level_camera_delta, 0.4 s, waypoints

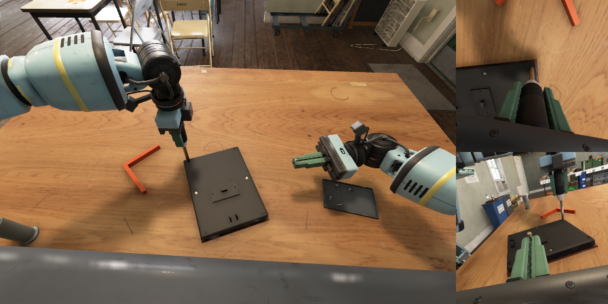R 181 420 272, -99 8 -13, -13 0 99, 2. L -131 409 349, 0 100 0, 2 0 100, 31. Base. Head 3 54. Camera 555, 0 81 59, 100 0 0

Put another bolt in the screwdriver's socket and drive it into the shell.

R500500500500500500502 L500492499500496500471 B500500500 E499500
